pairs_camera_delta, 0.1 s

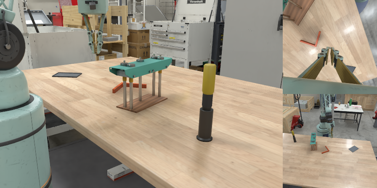R -209 -213 1257, -2 89 46, -100 -2 1, 8. Base. Camera 371, 0 -96 -30

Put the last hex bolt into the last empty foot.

position x=+32 y=-2 z=-48 rotation rx=-7.8 ry=+6.2 rz=+1.7 grip=-1
